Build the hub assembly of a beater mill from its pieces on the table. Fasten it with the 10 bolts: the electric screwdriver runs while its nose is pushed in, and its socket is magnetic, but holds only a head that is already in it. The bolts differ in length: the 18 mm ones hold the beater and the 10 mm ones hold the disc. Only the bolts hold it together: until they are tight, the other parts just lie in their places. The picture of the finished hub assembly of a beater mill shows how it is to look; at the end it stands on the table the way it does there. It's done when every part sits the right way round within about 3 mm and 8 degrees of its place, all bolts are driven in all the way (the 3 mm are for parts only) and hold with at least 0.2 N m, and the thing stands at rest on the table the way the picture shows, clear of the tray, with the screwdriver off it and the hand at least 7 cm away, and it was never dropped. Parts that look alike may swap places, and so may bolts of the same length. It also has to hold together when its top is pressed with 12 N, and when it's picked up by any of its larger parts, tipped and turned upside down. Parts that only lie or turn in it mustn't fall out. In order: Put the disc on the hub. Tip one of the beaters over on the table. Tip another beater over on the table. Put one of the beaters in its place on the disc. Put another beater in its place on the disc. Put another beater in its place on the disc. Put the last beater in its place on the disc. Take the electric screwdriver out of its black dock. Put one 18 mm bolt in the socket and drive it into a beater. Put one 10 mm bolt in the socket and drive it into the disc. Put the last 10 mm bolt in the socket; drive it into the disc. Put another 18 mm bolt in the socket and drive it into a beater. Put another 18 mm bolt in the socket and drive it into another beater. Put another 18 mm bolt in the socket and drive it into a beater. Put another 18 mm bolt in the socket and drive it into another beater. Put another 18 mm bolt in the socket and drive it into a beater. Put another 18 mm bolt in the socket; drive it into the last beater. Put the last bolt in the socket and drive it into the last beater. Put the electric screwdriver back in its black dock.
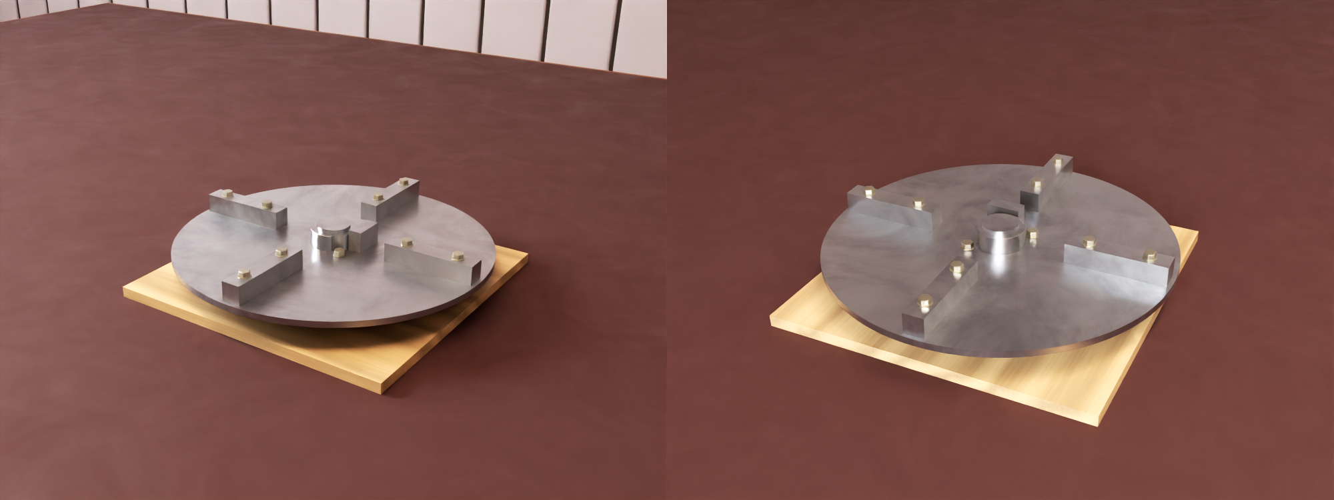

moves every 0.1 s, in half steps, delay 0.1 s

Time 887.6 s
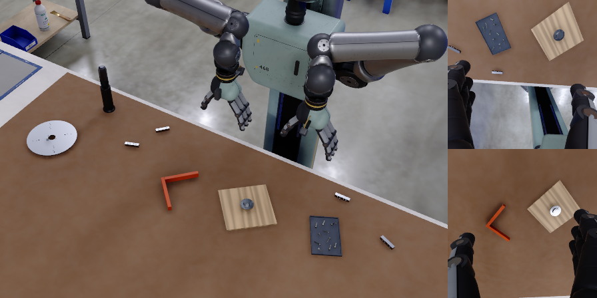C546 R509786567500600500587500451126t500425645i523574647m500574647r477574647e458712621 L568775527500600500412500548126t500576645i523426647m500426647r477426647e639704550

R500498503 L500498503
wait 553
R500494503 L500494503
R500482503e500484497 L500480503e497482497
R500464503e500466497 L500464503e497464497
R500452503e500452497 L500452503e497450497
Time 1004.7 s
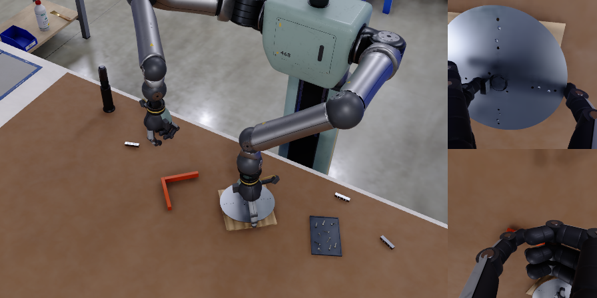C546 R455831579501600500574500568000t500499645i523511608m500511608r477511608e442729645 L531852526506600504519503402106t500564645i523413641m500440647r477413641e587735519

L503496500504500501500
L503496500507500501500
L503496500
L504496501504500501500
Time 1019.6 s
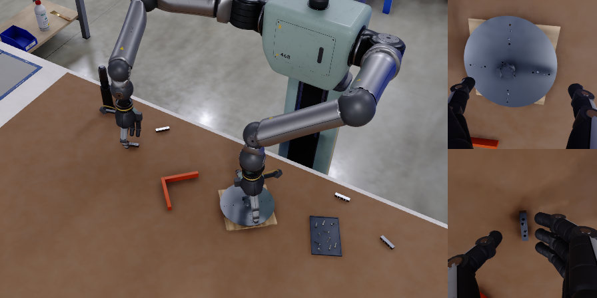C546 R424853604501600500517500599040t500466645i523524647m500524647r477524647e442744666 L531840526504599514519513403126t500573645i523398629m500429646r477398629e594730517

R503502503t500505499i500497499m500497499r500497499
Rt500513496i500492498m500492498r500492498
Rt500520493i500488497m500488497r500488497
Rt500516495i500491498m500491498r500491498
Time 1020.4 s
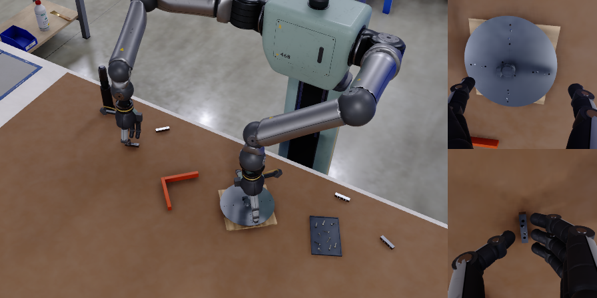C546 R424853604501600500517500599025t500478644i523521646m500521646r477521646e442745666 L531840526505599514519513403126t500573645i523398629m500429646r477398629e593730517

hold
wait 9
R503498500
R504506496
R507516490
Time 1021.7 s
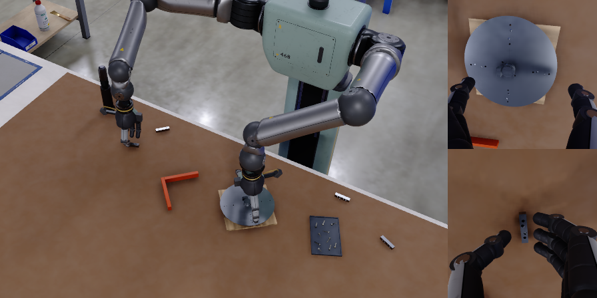C546 R424854604501600500517500599029t500476645i523523646m500523646r477523646e442744666 L532840526505599514519513403126t500573645i523398629m500429646r477398629e593730517

R505522491501498501500e497514480
R504522496 Le497502500
R503512497e498512490
R501504493 L501496501499500501500e494496500
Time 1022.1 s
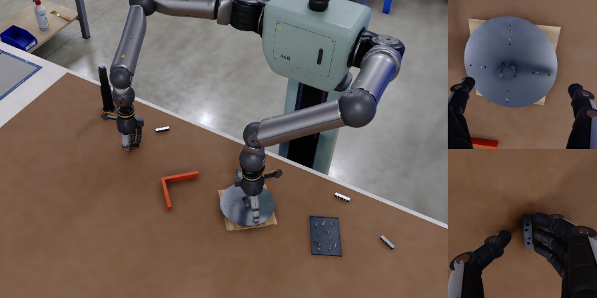C546 R425858602500600500516500599029t500476645i523523646m500523646r477523646e441746662 L531840526504599514519513403126t500573645i523398629m500429646r477398629e594730517

R501502496e498510493
R500492492 Le493496502
R501492493500500500500e500506494
R501486487 Le493496502
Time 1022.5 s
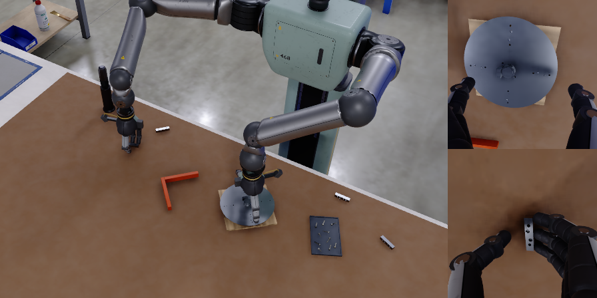C546 R424858600500600500516500599029t500476645i523523646m500523646r477523646e441746661 L531840526504599513519512402126t500573645i523398629m500429646r477398629e594730517

R503494491e498506490
R501490487 Le493496502
R503496500e498508496
R503496503
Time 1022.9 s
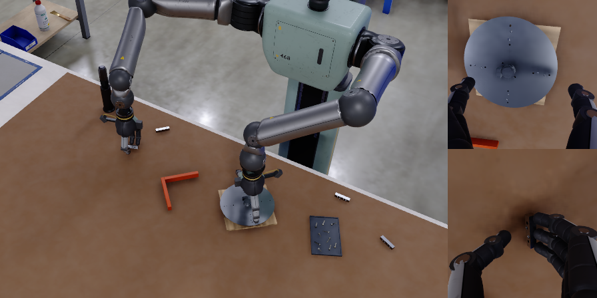C546 R424857598500600500516500599029t500476645i523523646m500523646r477523646e441746659 L531840526504599513519512403126t500573645i523398629m500429646r477398629e594731517

R505508513500500500500
R502506504
R503508503
R501502496
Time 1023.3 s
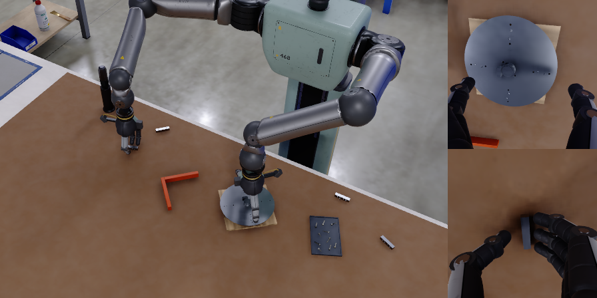C546 R424859599500600500516500599029t500476645i523523646m500523646r477523646e441747660 L531840526504599513519512403126t500573645i523398629m500429646r477398629e594731517

R500494492 L503498500
R500490492
R500490492
R500490492
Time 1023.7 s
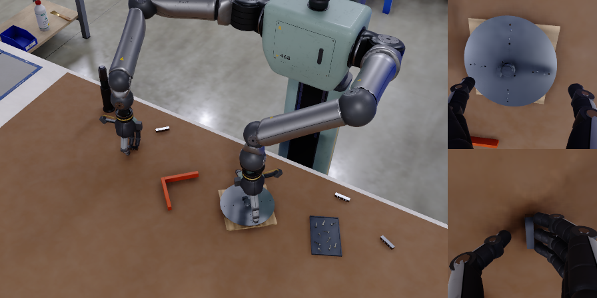C546 R424858598500600500516500599029t500476645i523523646m500523646r477523646e441747659 L532840526504599513519512403126t500573645i523398629m500429646r477398629e594730517

R500492489
R501492490
R503488500
R504482510
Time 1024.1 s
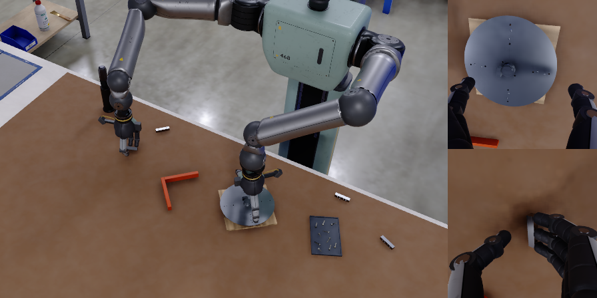C546 R424857596500600500516500599029t500476645i523523646m500523646r477523646e441747657 L531840526504599513519512403126t500573645i523398629m500429646r477398629e594730517

R506480517
R506482517
R506490511
hold
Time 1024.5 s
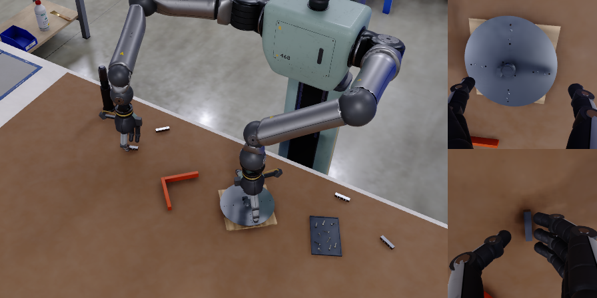C546 R424853599500600500516500599029t500476645i523523646m500523646r477523646e441746662 L532840526504599513519512403126t500573645i523398629m500429646r477398629e594730517

hold
hold
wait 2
R503496500
hold
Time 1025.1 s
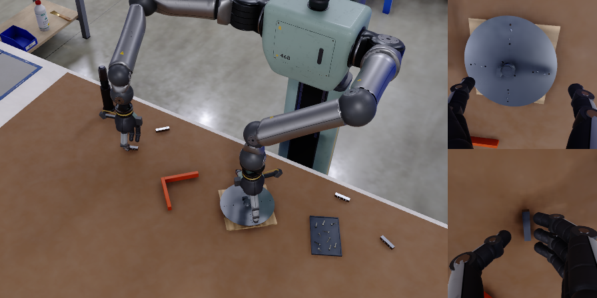C546 R424853599500600500516500599029t500476645i523523646m500523646r477523646e441746662 L532840526504599513519512403126t500573645i523398629m500429646r477398629e594730517

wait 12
R501498501
R501508501
R504518501500498500500
R504524501
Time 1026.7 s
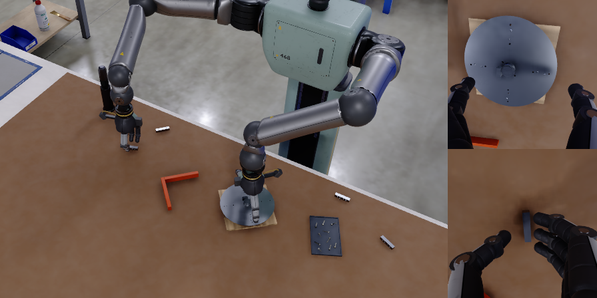C546 R424855599500600500516500599029t500476645i523523646m500523646r477523646e441746661 L532840526504599513519512403126t500573645i523398629m500429646r477398629e594730517

R503522500
R503514497
R503504494
R501496493
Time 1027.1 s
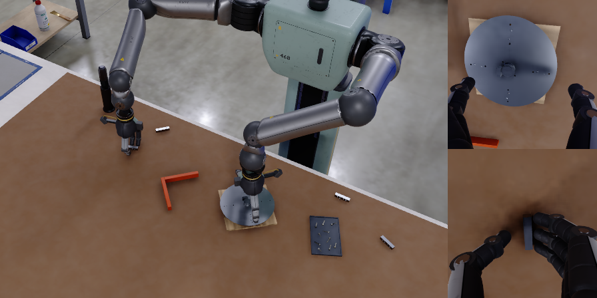C546 R425859598500600500515500599029t500476645i523523646m500523646r477523646e441748659 L531840526504599513519512403126t500573645i523398629m500429646r477398629e594730517

R500492492
R498490490
R498488487
R498490487
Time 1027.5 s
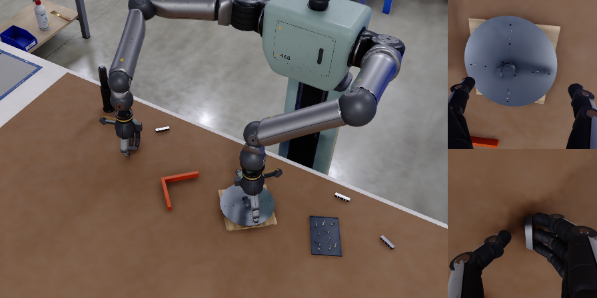C546 R424858596500600500515500599029t500476645i523523646m500523646r477523646e441747657 L532840526504599513519512403126t500573645i523398629m500429646r477398629e594730517

R501490490
R503488500
R504482510
R506482517
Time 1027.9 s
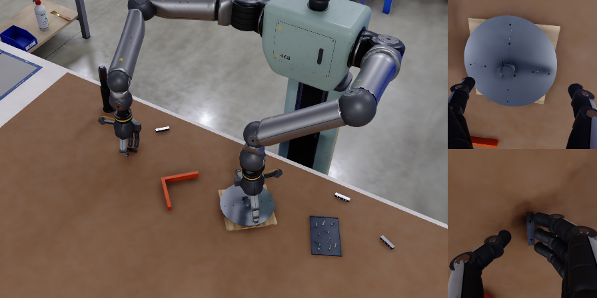C546 R424856595500600500515500599029t500476645i523523646m500523646r477523646e441747657 L531840526504599513519512403126t500573645i523398629m500429646r477398629e594730517

R507484518
R505490513
hold
hold
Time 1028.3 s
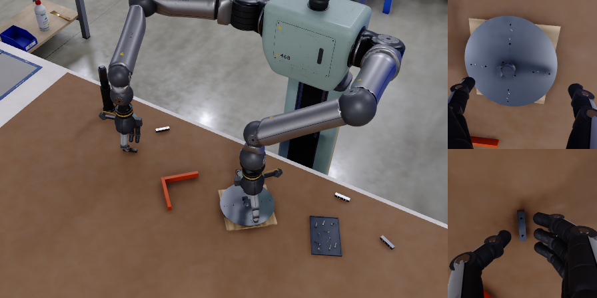C546 R424853598500600500515500599029t500476645i523523646m500523646r477523646e441746661 L532840526504599513519512403126t500573645i523398629m500429646r477398629e594730517

hold
hold
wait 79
R503496500
R503486500e498486493 L503488500
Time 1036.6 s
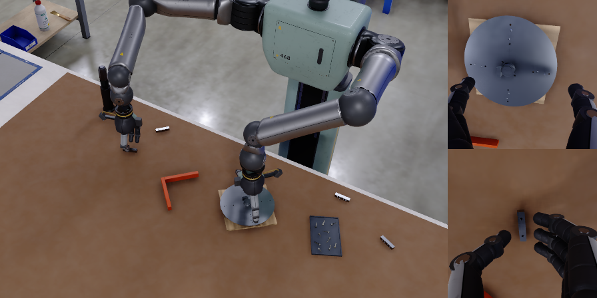C546 R424854598500600500515500599029t500476645i523523646m500523646r477523646e441746661 L532840526504599513519512403126t500573645i523398629m500429646r477398629e594730517

R503470500e498470493 L503472500
R503454500e498456493 L504456501e496460502
R503446503e498448493 L504448501e496452502
R503442503e498444493 L501442501e494446503
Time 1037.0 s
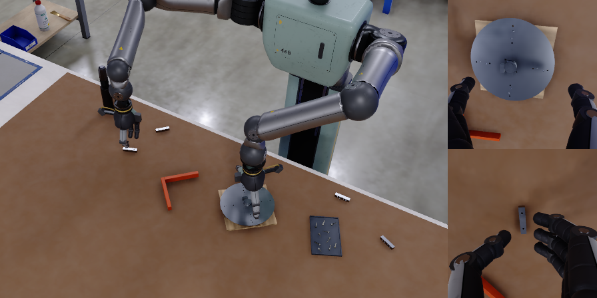C546 R424846598500600500515500599029t500476645i523523646m500523646r477523646e441740661 L532833526504599513519512403126t500573645i523398629m500429646r477398629e594725517

R503444500e498446493 L501444501e493448502
R503454500e500454492 L504454501e494458500
R503466500 L504468501
Re498486493 L503484500
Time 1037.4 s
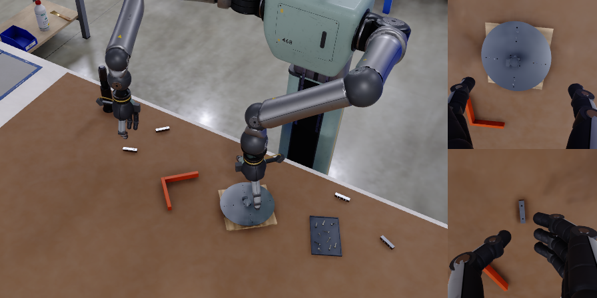C546 R424835598500600500515500599029t500476645i523523646m500523646r477523646e441728661 L532822526504599513519512402126t500573645i523398629m500429646r477398629e594713517

R501494501
L501498501
hold
hold
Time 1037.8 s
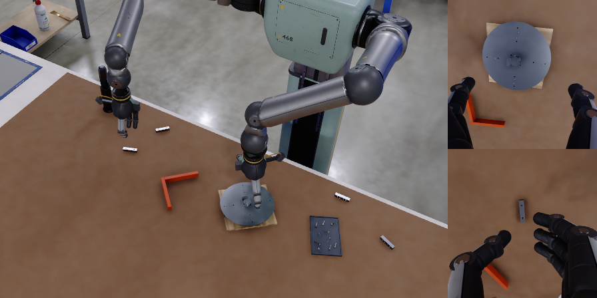C546 R424835598500600500515500599029t500476645i523523646m500523646r477523646e441727660 L532822526504599513519512403126t500573645i523398629m500429646r477398629e594712517

hold
hold
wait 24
L509500503500502500500t500496500m500504500
L518502504500504500500t500493500m500507500
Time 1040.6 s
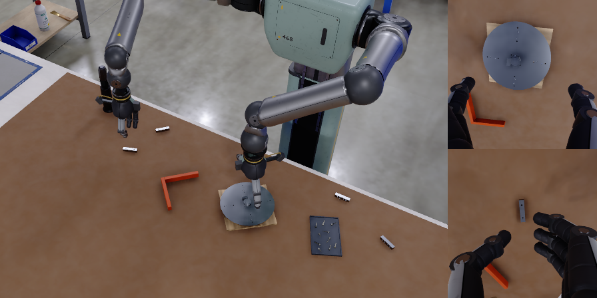C546 R424835598500600500515500599029t500476645i523523646m500523646r477523646e441727661 L532822526504599513518512402125t500572645i523398629m500429647r477398629e594712517

L537506508499508501500t500490500m500510500
L557512513496514502500t500489500m500511500
L574518518496518502500t500491500m500511500
L585524521497520503500t500493500m500511500
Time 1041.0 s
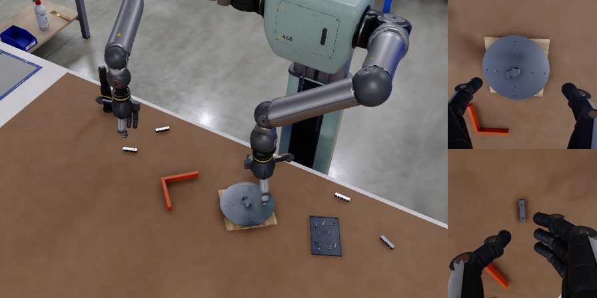C546 R424835598500600500515500599029t500476645i523523646m500523646r477523646e441727661 L543825529505599511509510401101t500561645i523398629m500442647r477398629e601711514

L591526521497522503500t500495500m500512500
L591526518496524502500t500494499m500512500
L589522516496522502500t500493499m500512500e558512483
L592516516497522503500t500492499m500512500e573524481
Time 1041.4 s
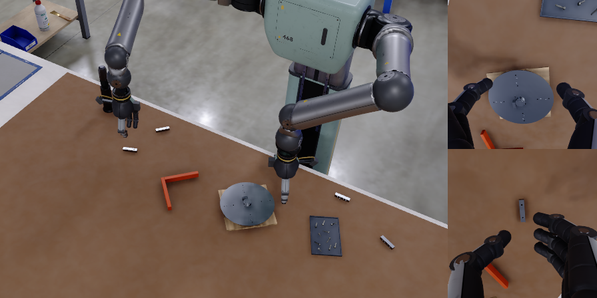C546 R424835598500600500515500599029t500476645i523523646m500523646r477523646e441727661 L559830532505600507493508401084t500555645i523398629m500454647r477398629e611712511

L594516515497524503500t500492500m500512500e586538482
L592518516497524503500t500491500m500512500e587550487
Re498502496 L592520519497522503500t500491500m500512500e590552492
L592518519497522503500t500491500m500511500e596550501
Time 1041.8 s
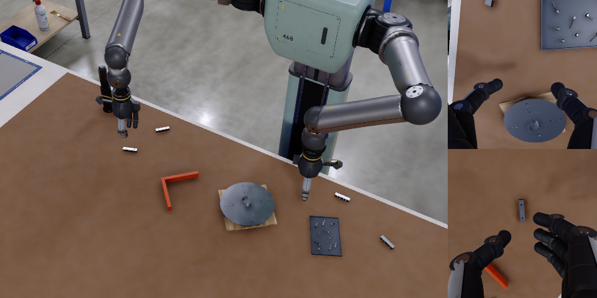C546 R424835598500600500515500599029t500476645i523523646m500523646r477523646e441727660 L579833536503600505476505403062t500547645i523398629m500468647r477398629e629719507

L594520520497524503500t500491500m500505500e599546509
Re500500494 L592518519497524503500t500490500m500504500e607544519
L591520518497522503500t500489500m500502500
L582524515497518503500t500488500e598538533
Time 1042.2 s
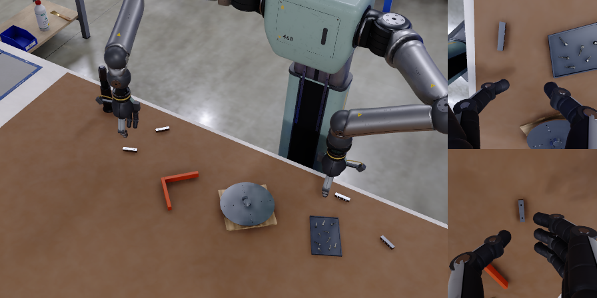C546 R424834598500600500515500599029t500476645i523523646m500523646r477523646e441727661 L601838541501600502458502409043t500536645i523398629m500476647r477398629e657730511

Re500502494 L563534513497514503500t500495500
L544542509499510501500t500495499i500502502m500510498r500502502e550536523
Re500496494 L523544505t500489497i500504504m500520493r500504503
L509546505500502500500t500481494i500506505m500529487r500506505
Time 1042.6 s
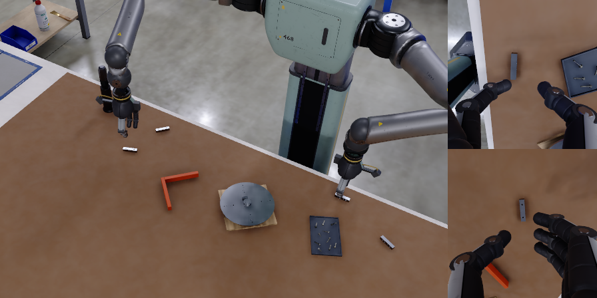C546 R425835598500600500515500599029t500476645i523523646m500523646r477523646e441728661 L610846543500600501451501413031t500529645i523398630m500480646r477398630e668736516

L501536501i500506505m500521491r500506505e499528504
L501526501t500502502i500497497m500484506r500497498
L501512501r500495496e504516507
hold
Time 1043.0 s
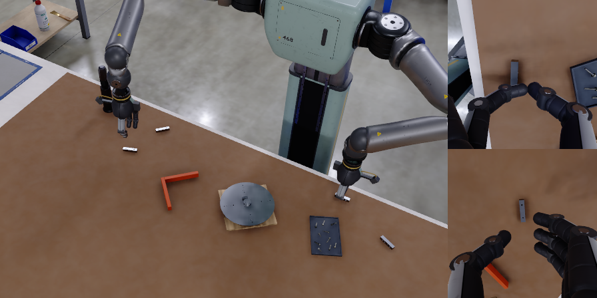C546 R424835598500600500515500599029t500476645i523523646m500523646r477523646e441727660 L610853543500600501450501413007t500518642i523401633m500493642r477401632e669742517

Lm500490502
hold
hold
hold
hold
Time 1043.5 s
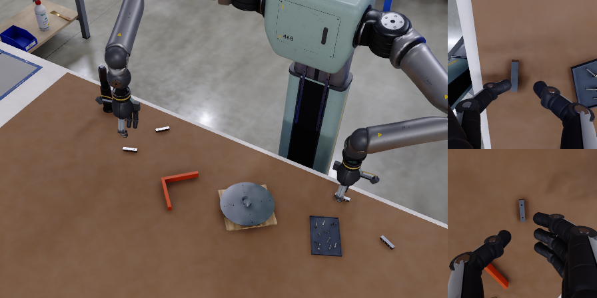C546 R424835598500600500515500599029t500476645i523523646m500523646r477523646e441727660 L610853543500600501451501413029t500524645i523397629m500477647r477398629e669743518

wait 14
L503506503
L504516504500498500500
L504524507
L503524506
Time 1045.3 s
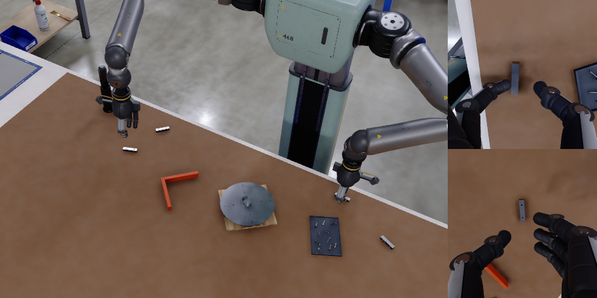C546 R424835598500600500515500599029t500476645i523523646m500523646r477523646e441727660 L611856544500600501451501413029t500524645i523397629m500477647r477398629e669745518

L500518503
L499506499
L497498494
L497494492
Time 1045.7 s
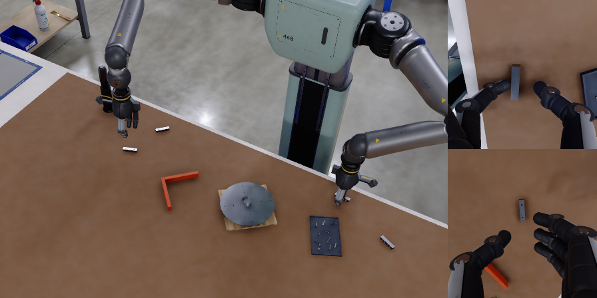C546 R424835598500600500515500599029t500476645i523523646m500523646r477523646e441727660 L610859544500600501451501413030t500524645i523397629m500477647r477398629e668746518

L496494490
L497494489
L497494489
L497492489
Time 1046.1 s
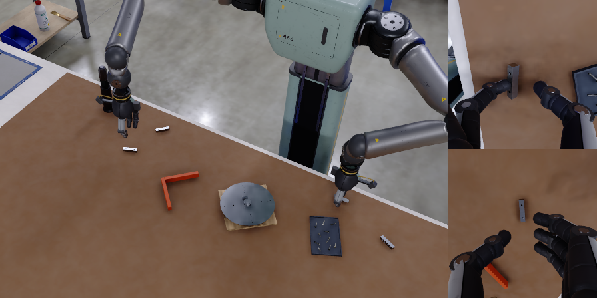C546 R424835598500600500515500599029t500476645i523523646m500523646r477523646e441727660 L609857541500600501451501413030t500524645i523397629m500477646r477398629e668745517

L501488499
L506484511
L509484520
L509486520
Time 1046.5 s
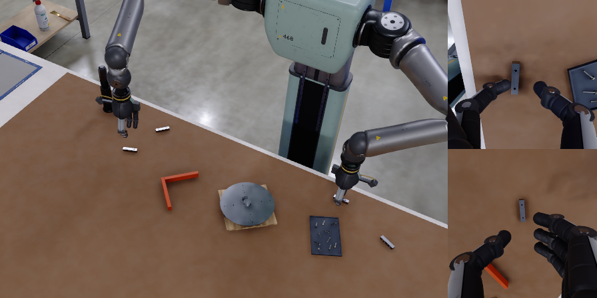C546 R424835598500600500515500599029t500476645i523523646m500523646r477523646e441727660 L610854542500600501451501413030t500524645i523397629m500477646r477398629e669744518

L507490513
hold
hold
hold
hold
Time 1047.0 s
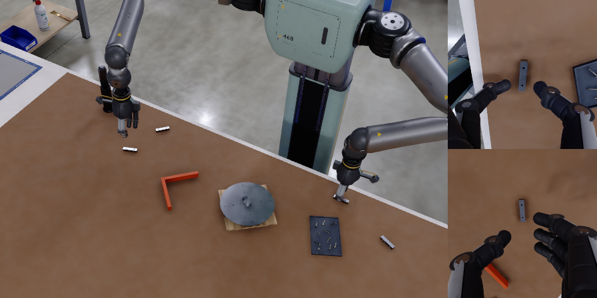C546 R424835598500600500515500599029t500476645i523523646m500523646r477523646e441727660 L610853544500600501451501413030t500524645i523397629m500477646r477398629e669744518

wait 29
L501498501
L500492500
L500482500
L503470500
L504462496
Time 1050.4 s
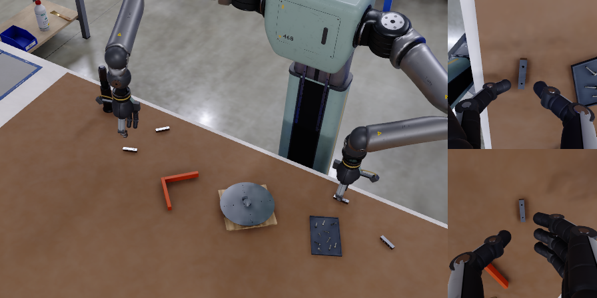C546 R424835598500600500515500599029t500476645i523523646m500523646r477523646e441727660 L610852544500600501451501413030t500524645i523397629m500477646r477398629e670743518

L512460484500504500500
L522464468500510500500
L534474447500516500500
L544486434500518500500
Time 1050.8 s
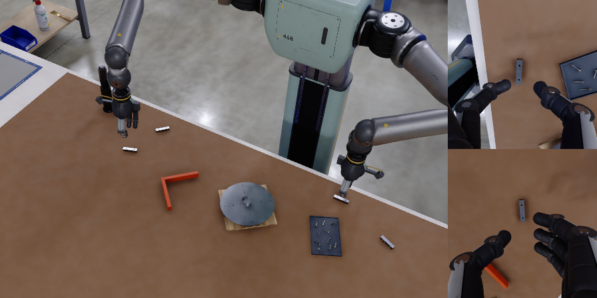C546 R424835598500600500515500599029t500476645i523523646m500523646r477523646e441727660 L612843540500600500448501414030t500524645i523397629m500477646r477398629e675738520

L551494424500522500500
L553496424500524500500
L552494422500524500500
L551494424500522500500
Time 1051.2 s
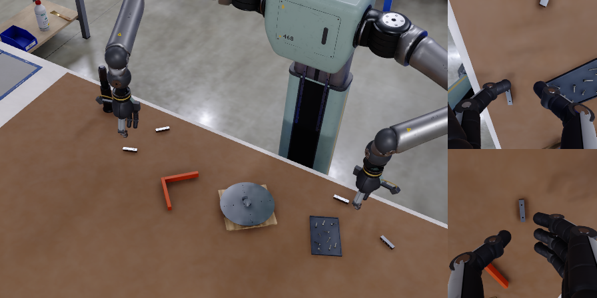C546 R424835598500600500515500599029t500476645i523523646m500523646r477523646e441727660 L623842524500600501435501424030t500524645i523397629m500477646r477398629e687734528

L552494420497522500500
L551498424497522500500
L542504433500522500500
L533514445500518500500e491496492
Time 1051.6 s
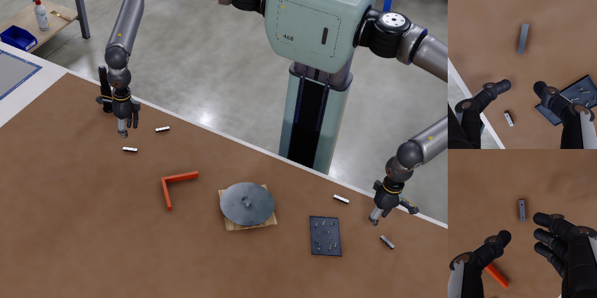C546 R424835598500600500515500599029t500476645i523523646m500523646r477523646e441727660 L635841506500600500422500437030t500524645i523397629m500477646r477398629e693733533

Re500506497 L523528461499512499500
L514538480499506499500
L507542496e484508485
L501536501
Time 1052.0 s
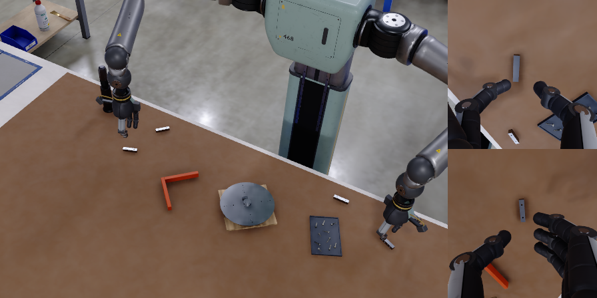C546 R424835598500600500515500599029t500476645i523523646m500523646r477523646e441727660 L639848498501600501418501443030t500524645i523397629m500477646r477398629e690734531

L500526503
L502516504
L500506503
hold
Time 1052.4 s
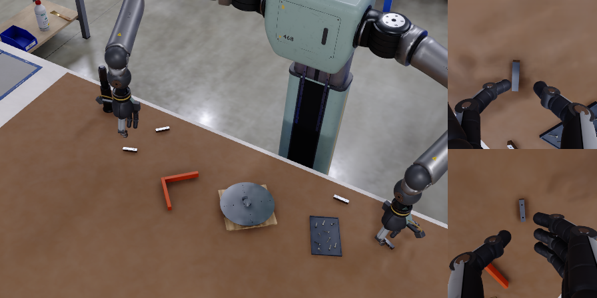C546 R424835598500600500515500599029t500476645i523523646m500523646r477523646e441727660 L639853499501600501418501443030t500524645i523397629m500477646r477398629e688735530

hold
hold
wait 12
L501502501
L503510503
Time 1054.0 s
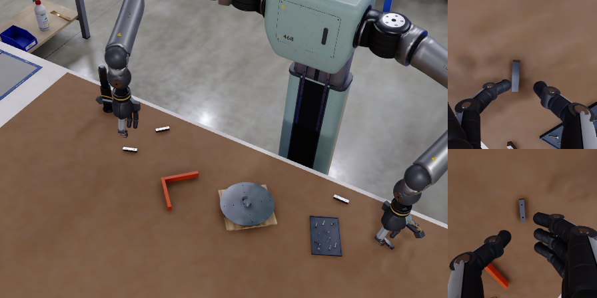C546 R424835598500600500515500599029t500476645i523523646m500523646r477523646e441727660 L639853499501600500418501443030t500524645i523397629m500477646r477398629e688735529

L503518503500498500500
L503522503
L503522503
L500514500
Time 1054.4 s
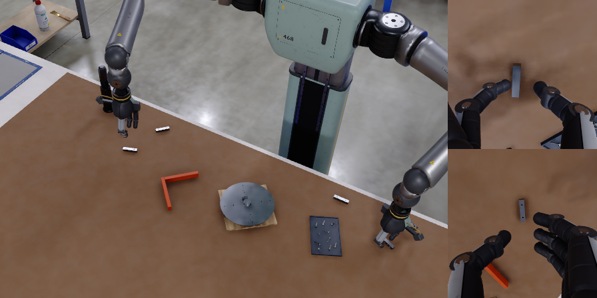C546 R424835598500600500515500599029t500476645i523523646m500523646r477523646e441727660 L640858499501600501418501443030t500524645i523397629m500477646r477398629e687737528

L496504496
L491496495
L491492495
L491490495
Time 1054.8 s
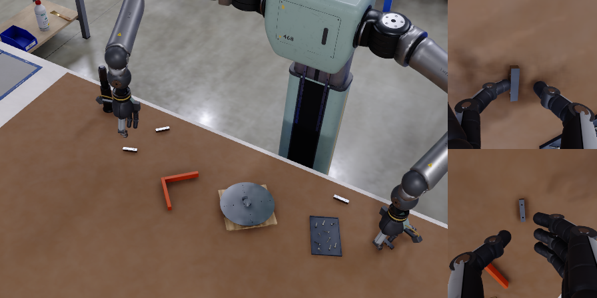C546 R424835598500600500515500599029t500476645i523523646m500523646r477523646e441727660 L638858498501600500418501443030t500524645i523397629m500477646r477398629e686737527

L491492495
L491494495
L493492496
L503486503
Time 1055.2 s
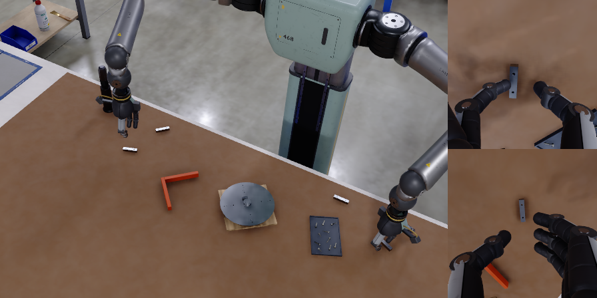C546 R424835598500600500515500599029t500476645i523523646m500523646r477523646e441727660 L636857496501600500418501443030t500524645i523397629m500477646r477398629e684737526

L510480510
L516480512
L514486511
L507492507
